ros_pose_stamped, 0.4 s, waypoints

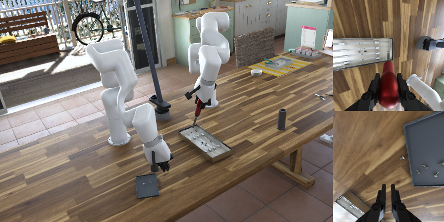R 509 -310 75, 6 29 -96, -67 -70 -25, 10. L 375 13 232, -40 2 -92, -91 6 40, 35. Camera 1476 -857 920, -76 46 -46, 55 83 -8
right_pose: {position: {x: 0.5087, y: -0.3103, z: 0.0747}, orientation: {x: -0.921, y: 0.360, z: 0.022, w: 0.146}}
right_gripper: {position: 0.0100}
left_pose: {position: {x: 0.3749, y: 0.0129, z: 0.2325}, orientation: {x: 0.669, y: -0.715, z: -0.145, w: 0.143}}
left_gripper: {position: 0.0347}

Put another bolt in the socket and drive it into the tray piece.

right_pose: {position: {x: 0.5236, y: -0.3314, z: 0.0763}, orientation: {x: -0.803, y: 0.585, z: 0.047, w: 0.100}}
left_pose: {position: {x: 0.3750, y: 0.0129, z: 0.2333}, orientation: {x: 0.668, y: -0.715, z: -0.146, w: 0.144}}
left_gripper: {position: 0.0000}
